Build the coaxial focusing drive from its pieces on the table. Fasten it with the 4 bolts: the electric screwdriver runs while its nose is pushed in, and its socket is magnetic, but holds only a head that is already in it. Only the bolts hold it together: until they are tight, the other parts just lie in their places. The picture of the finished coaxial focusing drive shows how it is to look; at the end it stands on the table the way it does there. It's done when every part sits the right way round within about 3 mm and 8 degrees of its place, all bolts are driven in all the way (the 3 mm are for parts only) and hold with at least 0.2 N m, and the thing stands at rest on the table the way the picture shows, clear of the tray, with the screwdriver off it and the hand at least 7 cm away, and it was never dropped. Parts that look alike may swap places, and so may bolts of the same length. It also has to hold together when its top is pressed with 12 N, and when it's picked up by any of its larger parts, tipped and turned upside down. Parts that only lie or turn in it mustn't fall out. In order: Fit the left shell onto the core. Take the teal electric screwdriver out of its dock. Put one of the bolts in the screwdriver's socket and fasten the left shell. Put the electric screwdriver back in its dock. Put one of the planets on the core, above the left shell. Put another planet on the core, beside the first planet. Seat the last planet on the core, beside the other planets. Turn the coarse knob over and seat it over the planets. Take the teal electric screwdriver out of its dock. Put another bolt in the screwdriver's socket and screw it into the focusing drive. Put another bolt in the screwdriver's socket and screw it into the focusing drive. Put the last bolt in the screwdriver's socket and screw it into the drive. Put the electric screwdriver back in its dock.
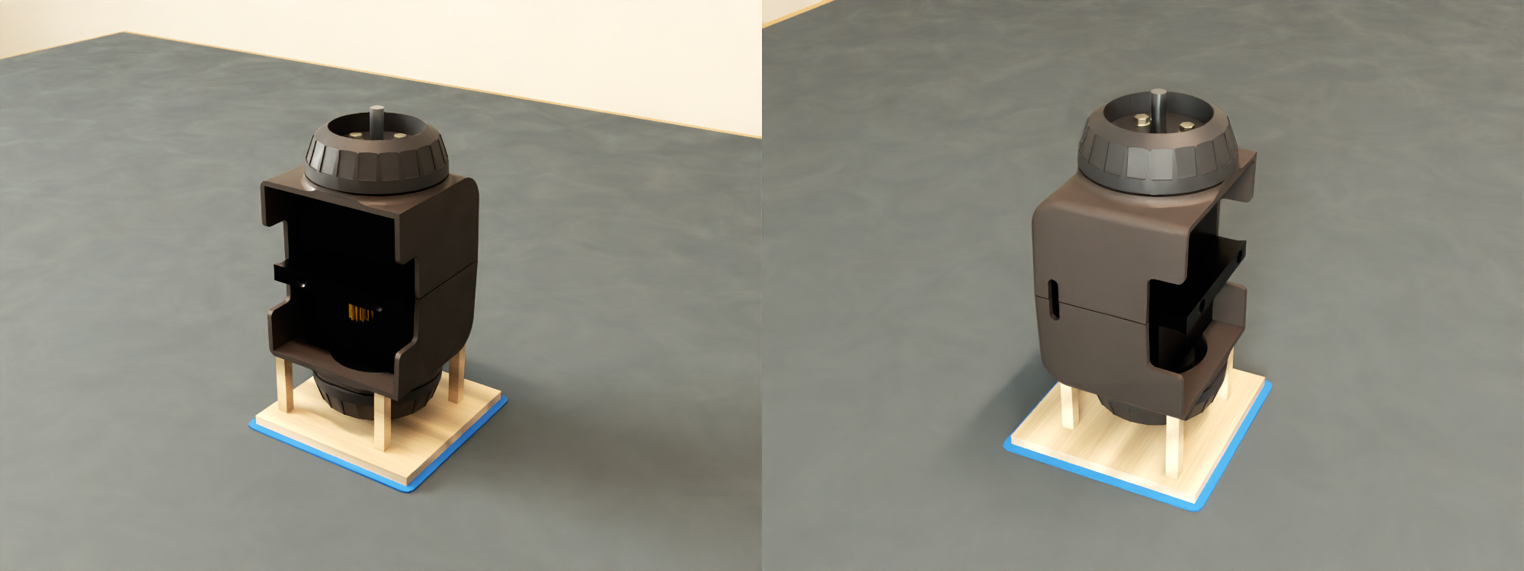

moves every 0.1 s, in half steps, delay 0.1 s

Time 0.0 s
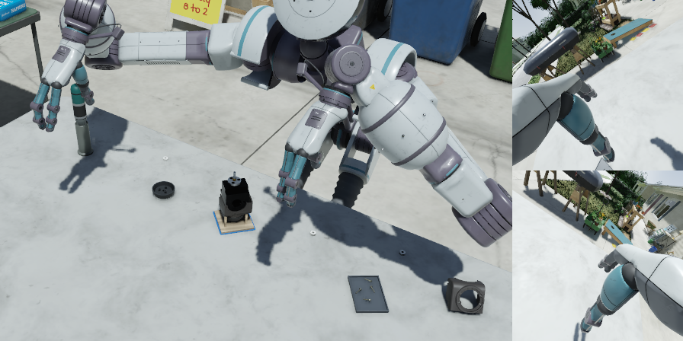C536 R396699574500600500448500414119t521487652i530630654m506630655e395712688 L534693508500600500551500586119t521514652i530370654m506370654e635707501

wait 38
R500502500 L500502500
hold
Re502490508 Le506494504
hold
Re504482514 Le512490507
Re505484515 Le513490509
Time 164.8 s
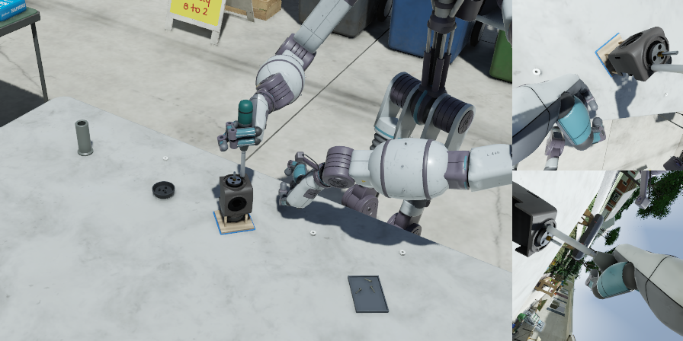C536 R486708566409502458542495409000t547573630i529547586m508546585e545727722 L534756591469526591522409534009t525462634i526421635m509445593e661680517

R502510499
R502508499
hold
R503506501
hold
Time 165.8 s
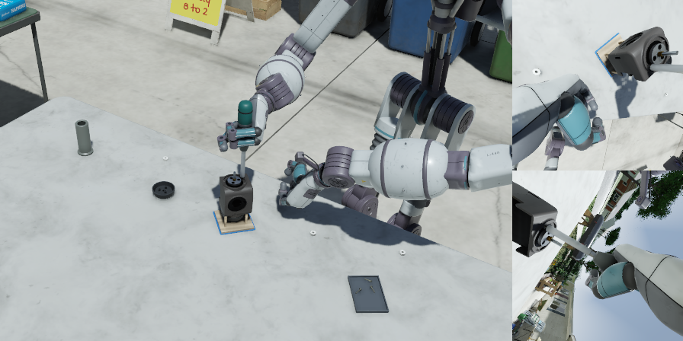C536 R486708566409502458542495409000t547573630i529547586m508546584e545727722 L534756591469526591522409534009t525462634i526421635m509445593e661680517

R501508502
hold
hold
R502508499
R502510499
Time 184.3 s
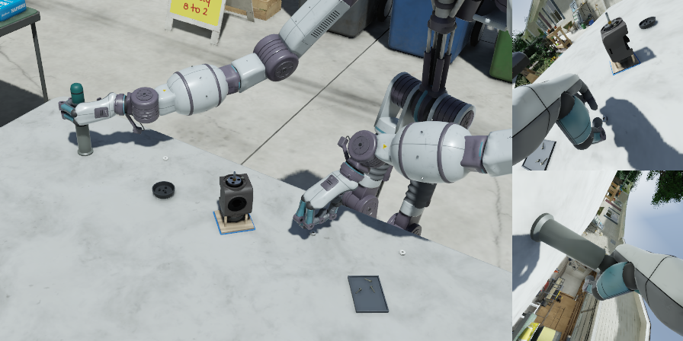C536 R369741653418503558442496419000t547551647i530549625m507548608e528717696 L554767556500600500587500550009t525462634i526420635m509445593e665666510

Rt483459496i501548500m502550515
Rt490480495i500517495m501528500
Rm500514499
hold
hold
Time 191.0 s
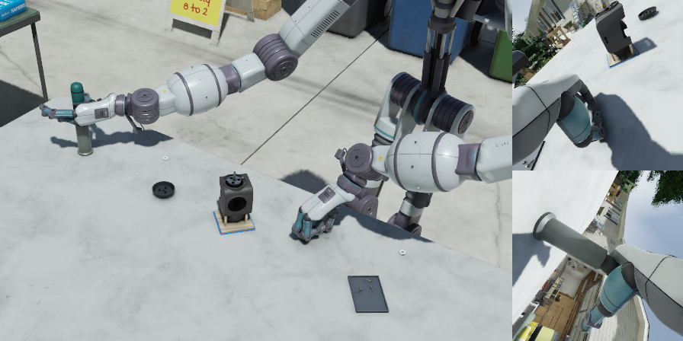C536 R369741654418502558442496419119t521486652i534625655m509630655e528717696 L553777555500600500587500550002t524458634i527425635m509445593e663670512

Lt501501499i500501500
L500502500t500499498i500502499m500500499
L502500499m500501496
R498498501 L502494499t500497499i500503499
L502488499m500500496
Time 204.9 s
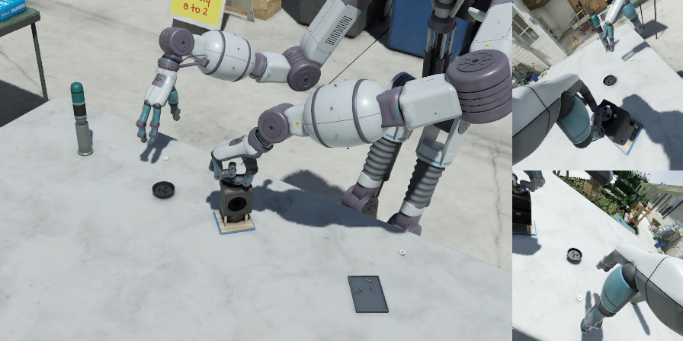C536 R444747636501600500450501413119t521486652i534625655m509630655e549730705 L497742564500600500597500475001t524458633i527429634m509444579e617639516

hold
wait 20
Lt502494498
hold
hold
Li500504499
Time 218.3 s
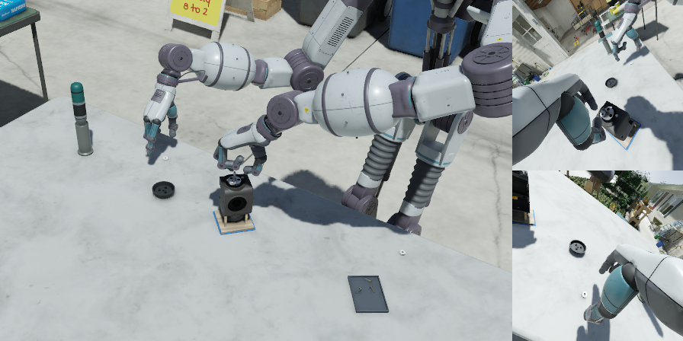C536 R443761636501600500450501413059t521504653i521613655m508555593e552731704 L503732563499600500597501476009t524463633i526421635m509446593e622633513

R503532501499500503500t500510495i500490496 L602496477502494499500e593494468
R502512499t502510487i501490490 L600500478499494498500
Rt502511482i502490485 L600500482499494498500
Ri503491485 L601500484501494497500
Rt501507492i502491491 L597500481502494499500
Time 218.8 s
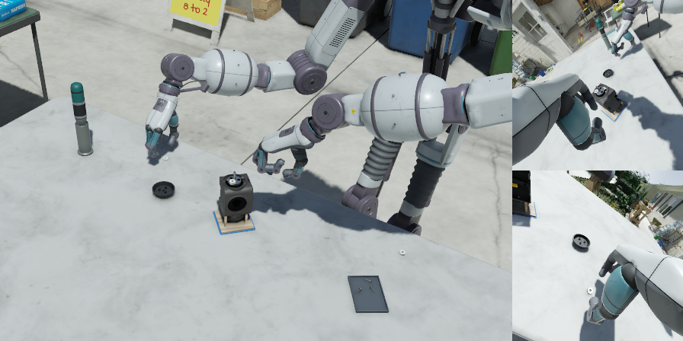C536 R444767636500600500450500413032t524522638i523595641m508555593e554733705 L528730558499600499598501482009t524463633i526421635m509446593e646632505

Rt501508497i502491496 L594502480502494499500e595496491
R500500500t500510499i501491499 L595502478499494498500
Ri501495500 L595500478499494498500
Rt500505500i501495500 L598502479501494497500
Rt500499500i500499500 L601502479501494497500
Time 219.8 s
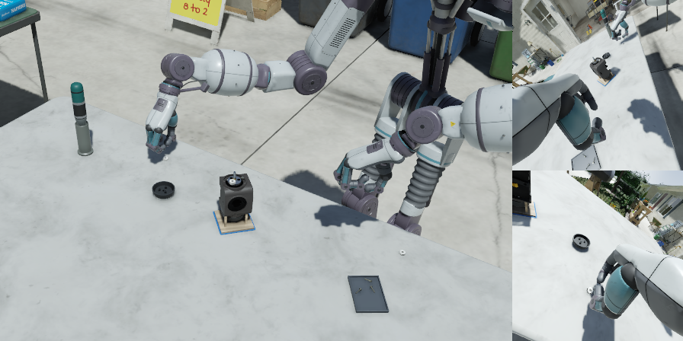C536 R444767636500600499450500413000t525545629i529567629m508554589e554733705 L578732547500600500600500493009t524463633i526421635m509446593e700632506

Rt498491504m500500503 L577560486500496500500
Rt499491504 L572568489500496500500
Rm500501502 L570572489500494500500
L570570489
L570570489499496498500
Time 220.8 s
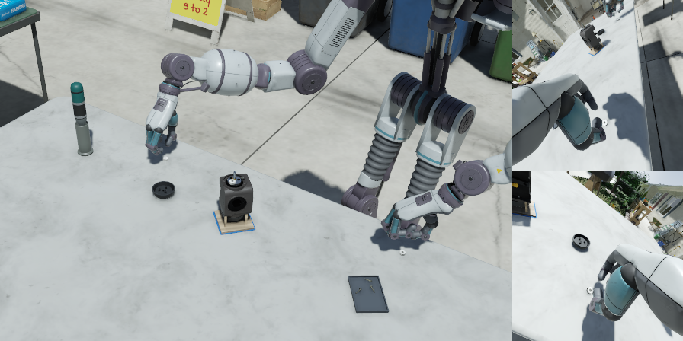C536 R444767636500600500450500413009t525537633i526580635m508555593e554733705 L610765541500600500600500500009t524463633i526421635m509446593e723639516

hold
hold
hold
hold
hold
hold
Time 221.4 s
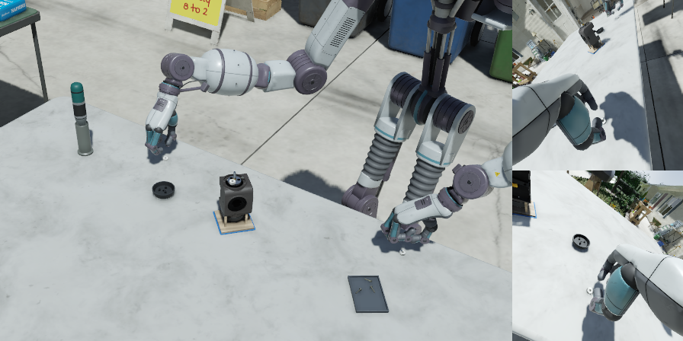C536 R444767636500600500450500413009t525537633i526580635m508555593e554733705 L610767540500600499600500500009t524463633i526421635m509446593e721640515

hold
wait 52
L499506498
L500518496
L501530493502498499500
L500532496
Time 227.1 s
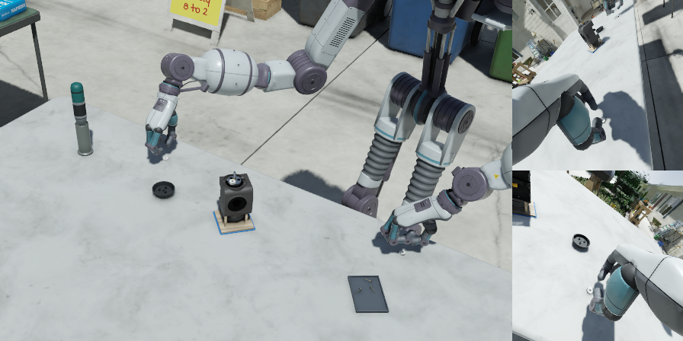C536 R444767636500600500450500413009t525537633i526580635m508555593e554733705 L610769540500600500600500500009t524463633i526421635m509446593e721641515

L500528496500500500500
L499522498
L499516498
L499512498
L500510500
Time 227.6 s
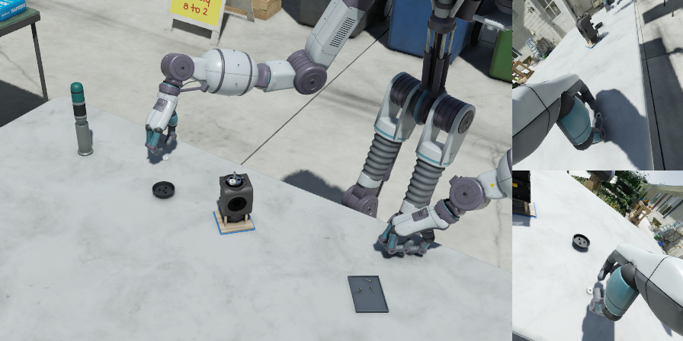C536 R444767636500600500450500413009t525537633i526580635m508555593e554733705 L610775539500600500600500500009t524463633i526421635m509446593e718645515

L500508500
L500504500
L502502499
L502502499
hold
Lt500499500i500501500
Lt500496500i500504500
Lt500495500i501505500
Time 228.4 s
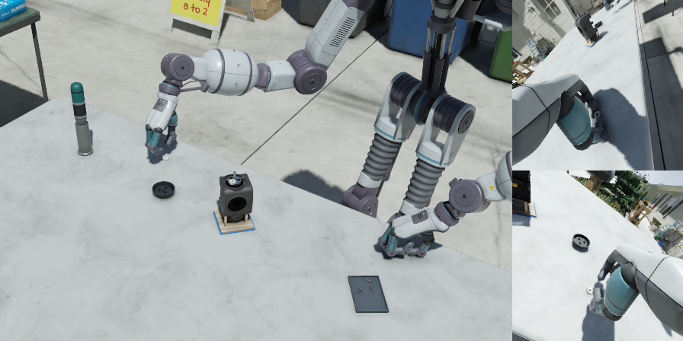C536 R444767636500600500450500413009t525537633i526580635m508555593e554733705 L610777539500600500600500500009t524463633i526421635m509446593e718646515

Li501505500
Lt500497500i501505500
Lt500503500i500502500
Lt500501499i500501499
Lt500499498i500502498m500500497
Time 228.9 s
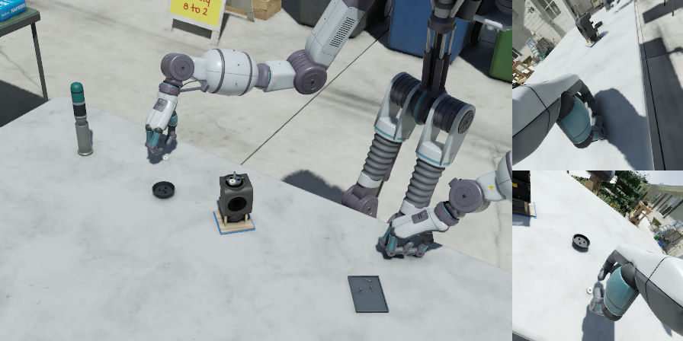C536 R444767636500600500450500413009t525537633i526580635m508555593e554733705 L610777539500600500600500500003t524459633i527427635m509446593e718646515

Lm500501496
Lt500497499i500503499m500500496
Lt500497500m500500496
Li500502500m500500497
Lm500500497
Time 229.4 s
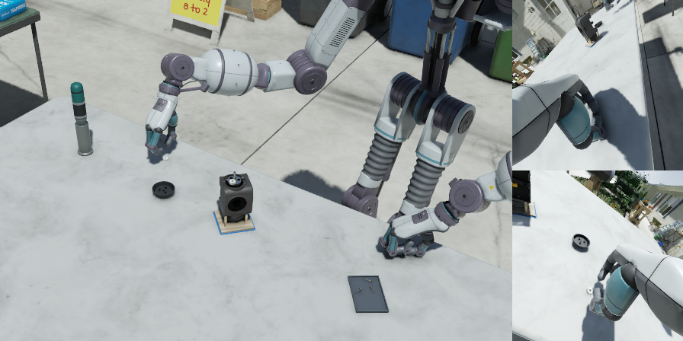C536 R444767636500600500450500413009t525537633i526580635m508555593e554733705 L610777539500600500600500500001t524458632i527428634m509446587e718646515

L500500500
L498498501
L498494501i501503499
L500488500t501497499
L500482500t501496499i501504499m500499498
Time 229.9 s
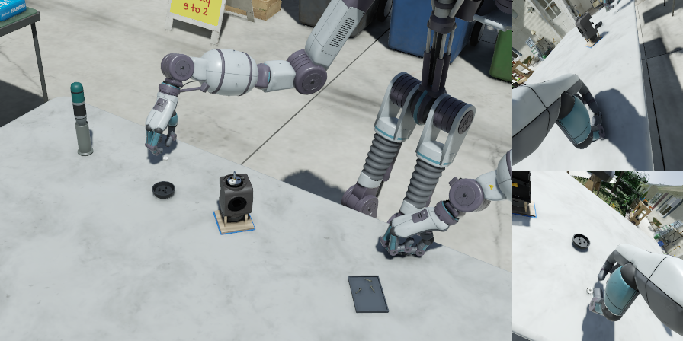C536 R444767636500600500450500413009t525537633i526580635m508555593e554733705 L610776539500600500600500500001t524458633i527428635m509446585e718645515

L498480501m500499497
L498478501t500495498i500505498
L497476499t501494497i501506497m500500497
L497482499
L500492500t501494498m500499497
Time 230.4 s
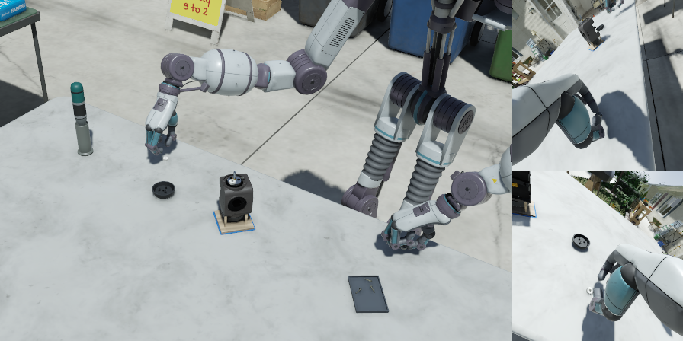C536 R444767636500600500450500413009t525537633i526580635m508555593e554733705 L609770539500600500600500500001t524458633i527428635m509445581e720642515

hold
hold
hold
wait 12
L500496500
L500486500
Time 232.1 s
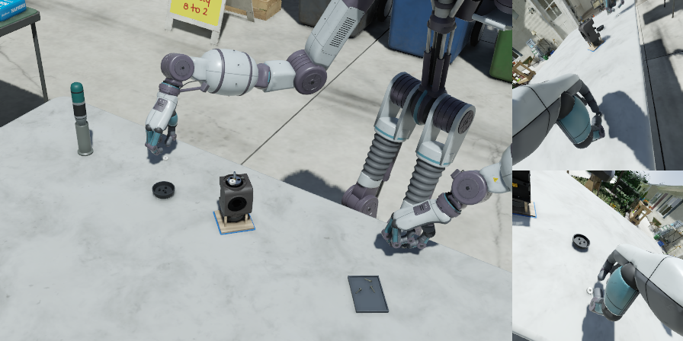C536 R444767636500600500450500413009t525537633i526580635m508555593e554733705 L610770539500600500600500500001t524458634i528429635m509444579e720642515

L496474502
L486464504500498500500
L473458508500494500500
L459450512500492500500
L449442515500490500500e477490489
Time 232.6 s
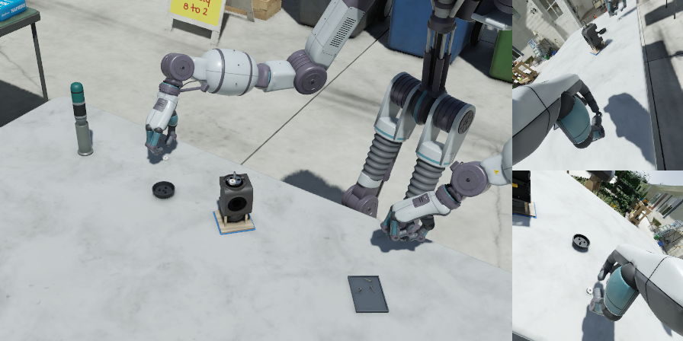C536 R444767636500600500450500413009t525537633i526580635m508555593e554733705 L607763540500600500600500502001t524458634i528429635m509444579e721639515

L441430516500488500500
L435422517500488500500
L432420516499488498500
L431424517500488500500
L434432520500488500500
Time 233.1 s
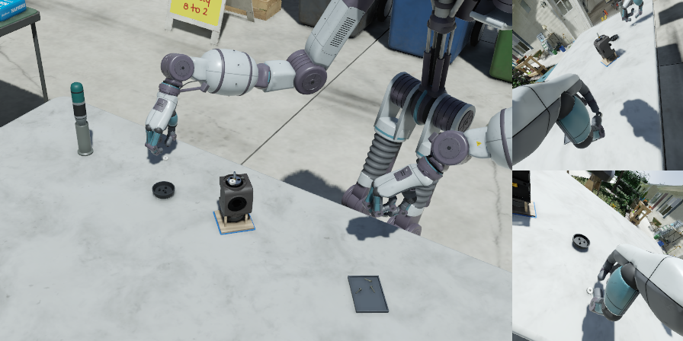C536 R444767636500600500450500413009t525537633i526580635m508555593e554733705 L592746544500600500599500512001t524458634i528429635m509444579e714637512

L438444522500488500500
L432456521500486500500e430502478
L426472521500484500500
L414488520500484500500
L407498523498482501500
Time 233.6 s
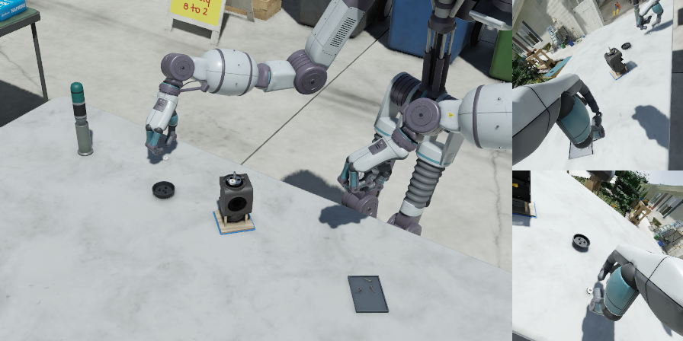C536 R444767636500600500450500413009t525537633i526580635m508555593e554733705 L575732549500600500597500524001t524458634i528429635m509444579e699638507

L399502525498480501500e375528488
L396500529498480501500
L396498529498480501500i500505498
L399500529500480500500e377528507
L401502529500480500500
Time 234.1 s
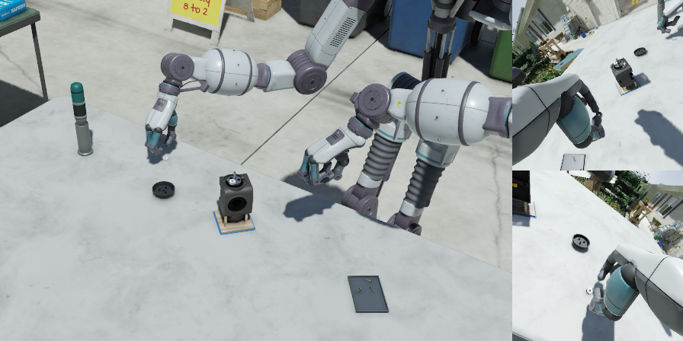C536 R444767636500600500450500413009t525537633i526580635m508555593e554733705 L550732555500600500592500540001t524458634i527429635m509444579e668645504

L402502526498480501500t501494497
L404502527498480501500e388522526
L403500528498482501500i501506497
L401498529498482501500
L401500529498480501500e393518541
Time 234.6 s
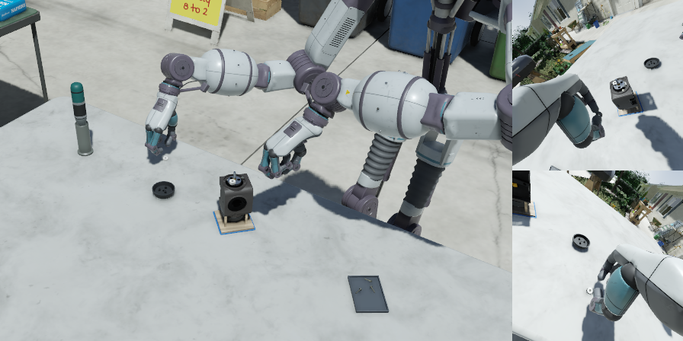C536 R444767636500600500450500413009t525537633i526580635m508555593e554733705 L525732562500600501583499555001t525457633i527428636m509444579e639651510

L404498527498482501500
L412494524498484501500
L428500520498486501500e427510538
L443504515498488501500
L458510509499490503500
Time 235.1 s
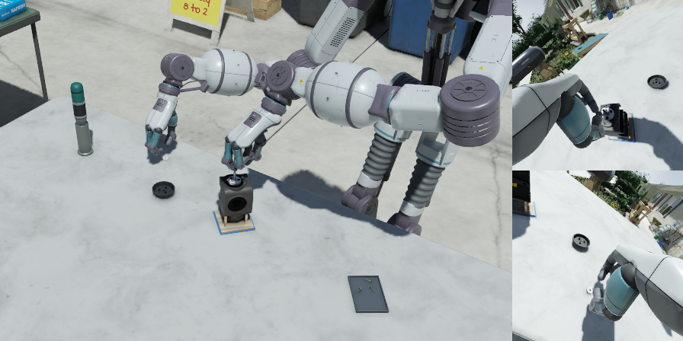C536 R444767636500600500450500413009t525537633i526580635m508555593e554733705 L503732569501600500574499567001t525457633i527428636m509444579e615655520

L473518504
L486530502
L493534499498498501500e493514508
L498534496
L500526496
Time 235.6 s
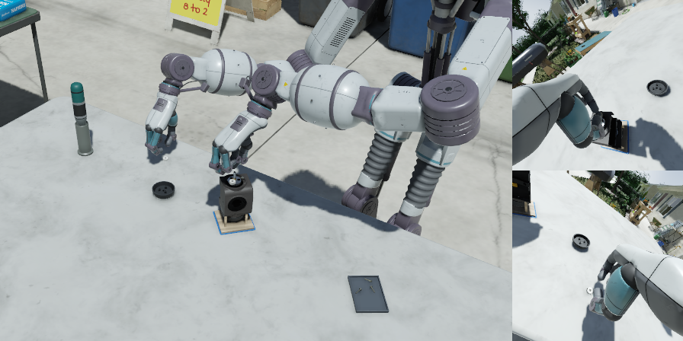C536 R444767636500600500450500413009t525537633i526580635m508555593e554733705 L496737570500600500570500571001t525457633i527428636m509444579e609658525

L501514497
hold
L500500500
hold
hold
hold
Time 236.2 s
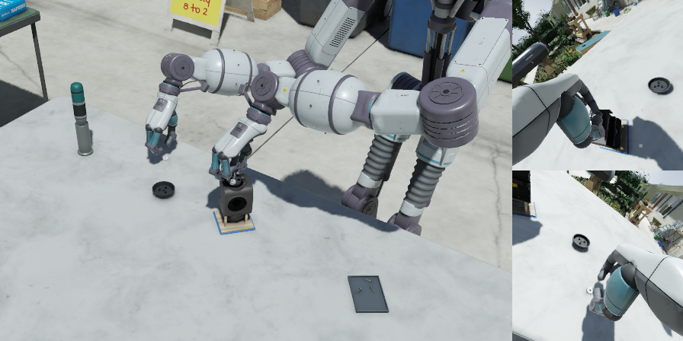C536 R444767636500600500450500413009t525537633i526580635m508555593e554733705 L496741569500600499570500571001t525457633i527428636m509444579e609660526

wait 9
Lt500495498
hold
hold
hold
hold
hold
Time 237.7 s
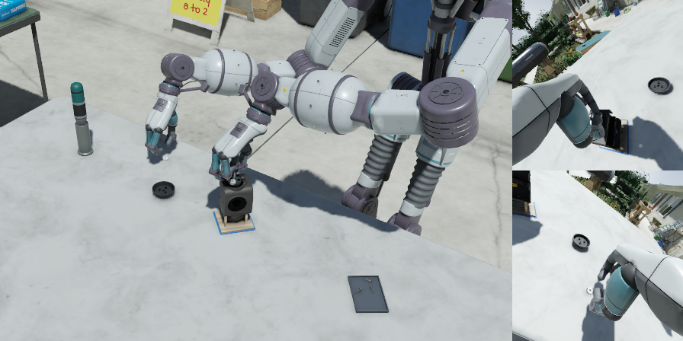C536 R444767636500600500450500413009t525537633i526580635m508555593e554733705 L496741569500600499570500571001t524457634i527429636m509444579e609660526

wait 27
L502502499
L504504500
L509508500
L507506501i501506496
L504504500
hold
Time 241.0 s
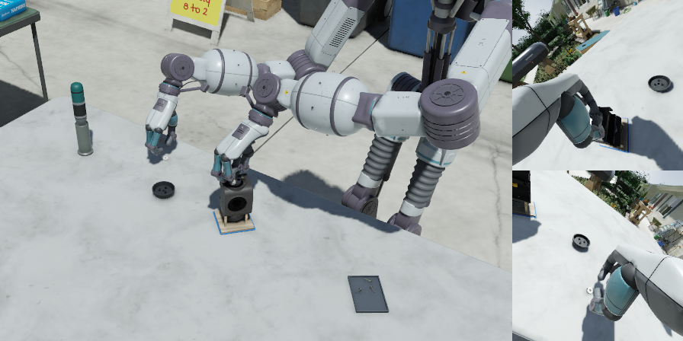C536 R444767636500600500450500413009t525537633i526580635m508555593e554733705 L497742569500600499570500571001t524458634i527429635m509444579e610661525

Lt500494497i501506497
hold
hold
hold
hold
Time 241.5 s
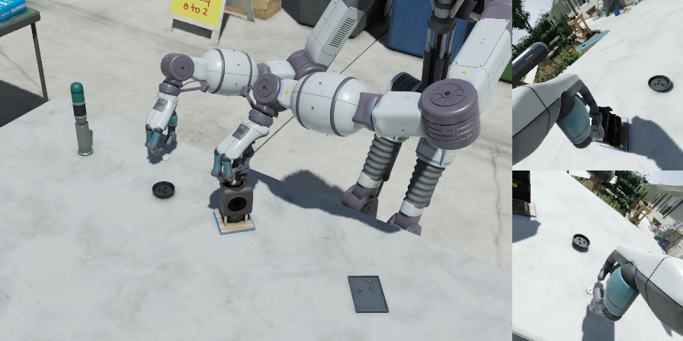C536 R444767636500600500450500413009t525537633i526580635m508555593e554733705 L497742569500600499570500571001t524458634i527429635m509444579e610661525

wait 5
Li501505498
Lt501494497
hold
hold
hold
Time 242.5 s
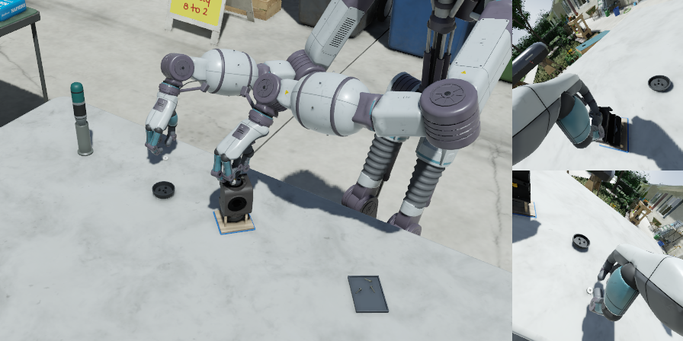C536 R444767636500600500450500413009t525537633i526580635m508555593e554733705 L497742569500600499570500571001t524458634i527429636m509444579e610661525

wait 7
Lt502494497
hold
hold
hold
hold
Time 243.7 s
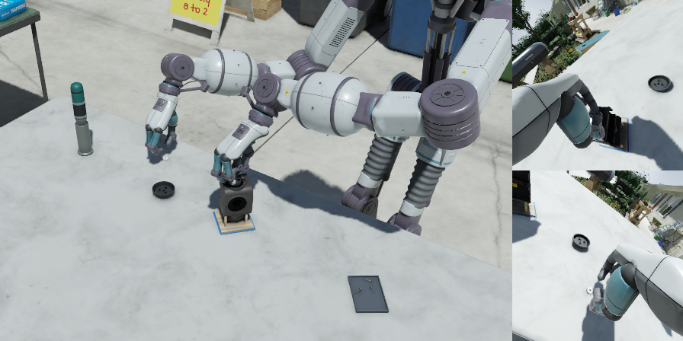C536 R444767636500600500450500413009t525537633i526580635m508555593e554733705 L497742569500600499570500571001t525458633i527429636m509444579e610661525

Lt500494497
hold
L503502501i501506497
hold
hold
L502502499
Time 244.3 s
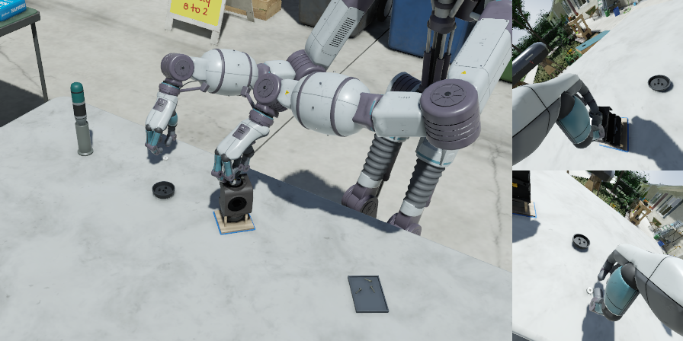C536 R444767636500600500450500413009t525537633i526580635m508555593e554733705 L497742569500600499570500571001t524458633i527429636m509444579e610661525

L502504499
hold
hold
L503506501
hold
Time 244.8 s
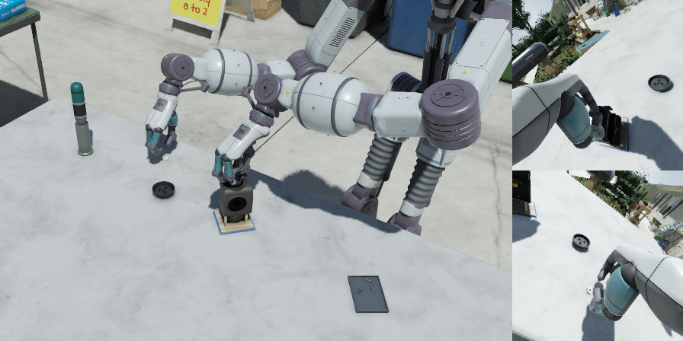C536 R444767636500600500450500413009t525537633i526580635m508555593e554733705 L498742569500600499570500571001t524458633i527429635m509444579e610661525

hold
hold
hold
hold
hold
hold
hold
hold
hold
hold
hold
hold
hold
hold
hold
hold
hold
hold
hold
hold
hold
L500504500
hold
hold
hold
hold
Li501505498
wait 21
L500502500
L499500498
L499498498
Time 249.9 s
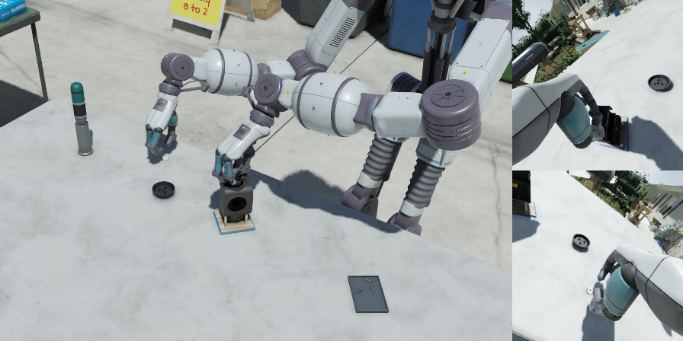C536 R444767636500600500450500413009t525537633i526580635m508555593e554733705 L498742570500600499570500571001t524458633i527429635m509444579e610661525

hold
hold
L500502500
L498504501
hold
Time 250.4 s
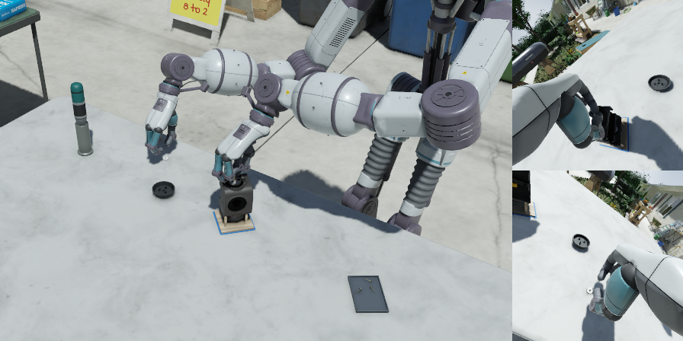C536 R444767636500600500450500413009t525537633i526580635m508555593e554733705 L498742569500600499570500571001t524458633i527429636m509444579e610661525

L501504502
L501504502
hold
hold
Lt501494497
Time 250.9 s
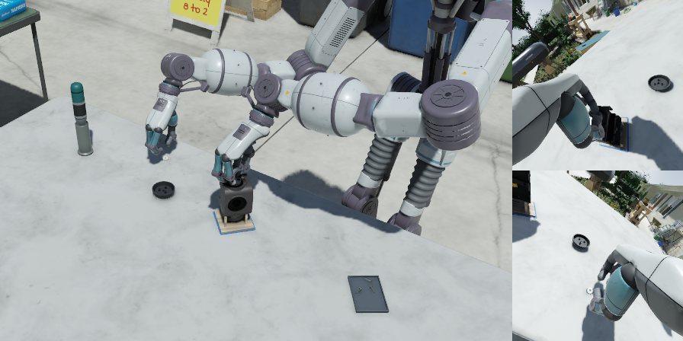C536 R444767636500600500450500413009t525537633i526580635m508555593e554733705 L498742569500600499570500571001t524458633i527429635m509444579e610661525

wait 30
Lt501495498i500504498
Lt500498499i500502499
Lt500501500i500499500
hold
Lt500501500
Lt500502500i500498500
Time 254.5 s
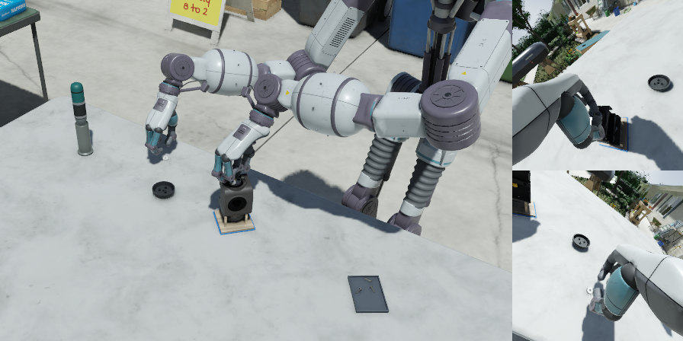C536 R444767636500600500450500413009t525537633i526580635m508555593e554733705 L498742570500600499570500571002t524458633i527428635m509444579e610661525

Lt500504500i500497500
Lt500505500i499495500
Lt500502500i499495500m500501506
Lm500502509
Lt500499500i500499500m500502509
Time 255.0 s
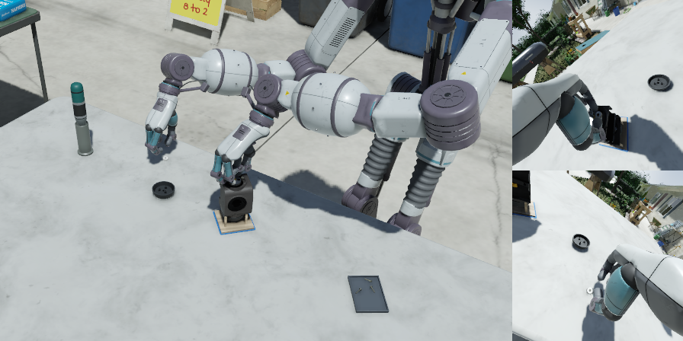C536 R444767636500600500450500413009t525537633i526580635m508555593e554733705 L498743570500600499570500571009t524463633i526422635m509445582e610661525

Lm500500507
Lm500500505
hold
Lm500500502
hold
Lm499499502
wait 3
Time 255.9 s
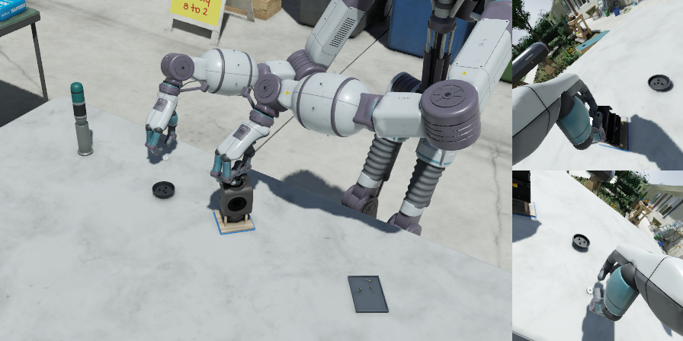C536 R444767636500600500450500413009t525537633i526580635m508555593e554733705 L498742570500600499570500571008t524462633i526422635m509446593e610661525

hold
hold
hold
Lm501500502
hold
hold
Lm500500501
hold
hold
hold
hold
hold
Lm499500501
hold
hold
hold
hold
hold
Lm501500500
hold
hold
hold
hold
hold
hold
Lm499500500
hold
hold
Lm500500501
hold
hold
hold
hold
hold
hold
hold
hold
Lm501501501
hold
hold
hold
hold
Lm499500500
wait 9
R500504500
R502518499
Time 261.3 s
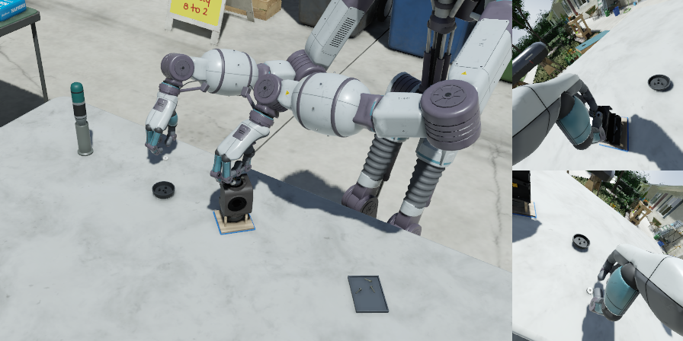C536 R444767636500600500450500413009t525537633i526580635m508555593e554733705 L498742569500600500570500571008t524462633i526422635m508446593e610661525

R505532497 Lm501500500
R506536499
R504530500
R502522499e508504494
R500518500
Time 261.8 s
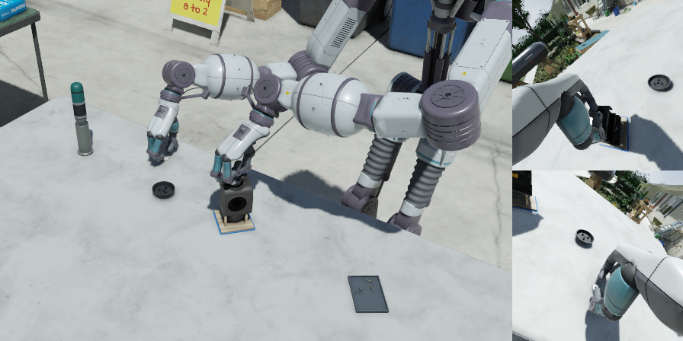C536 R445773636500600500450500413009t525537633i526580635m508555593e556734705 L498742569500600500570500571008t524462633i526422635m509446592e610661525

R498514501 Lm499500501
R498510501
R500508500
hold
R500504500
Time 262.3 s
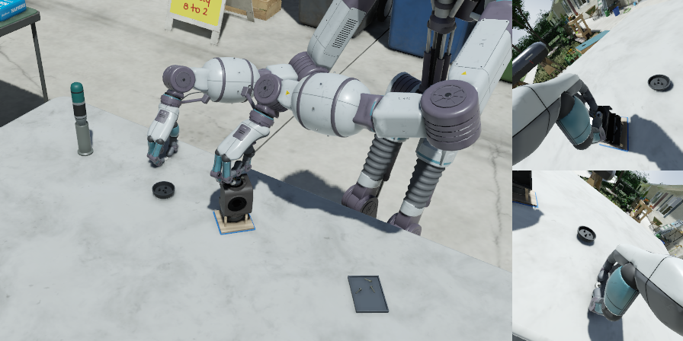C536 R445777636500600500450500413009t525537633i526579635m508555593e556734704 L498742570500600500570500571008t524462633i526422635m508446593e610661525

Rt500502500i500499500
R500504500t499506500i500496500
hold
Rt500504500i501496500
Ri500496500
Rt500502500i500496501
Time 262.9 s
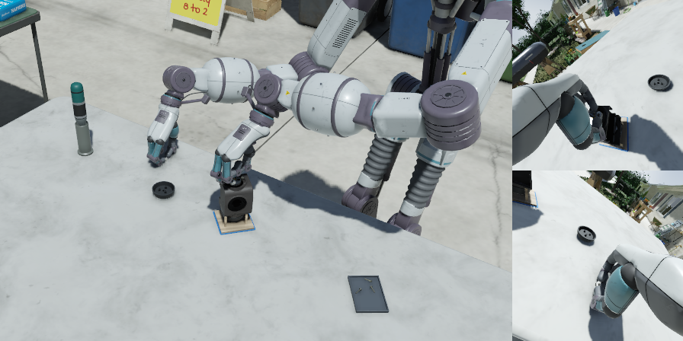C536 R445777635500600499450500413002t524543633i527576635m508555593e556734704 L498742570500600500570500571008t524462633i526422635m508446593e610661525

Rt500498499i500499500
Rt500500499i500498499m500500497
Rm500499496
Rt501503499i501497499 Lm501500500
Rm500500496
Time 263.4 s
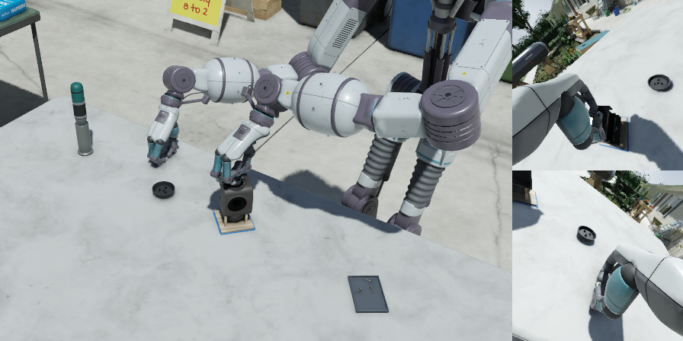C536 R445777635500600500450500413001t524542632i527574634m508554590e557734704 L498742570500600500570500571008t524462633i526422635m508446593e610661525

Rm500500496
hold
R500500500m500500498
R500496500 Lm499501501
R500492500
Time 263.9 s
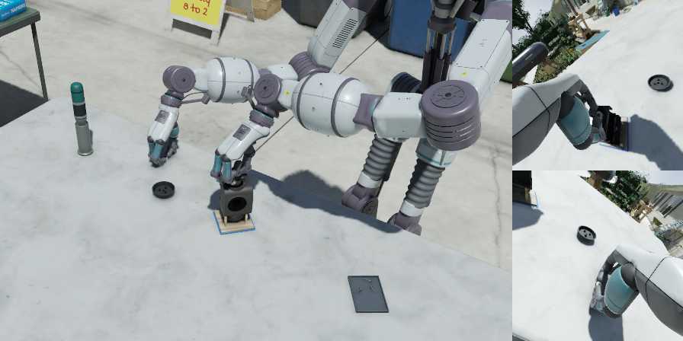C536 R445777635500600500450500413001t524543632i527574635m508554585e556734704 L498742569500600500570500571008t524462633i526422635m509445592e610661525

R499488498i500497499m500500499
R499484498t500503499m500501498
R497480499t500504499i500496499m500501497
R498478501t500505498m500501497
R499478503i501495498m500500497
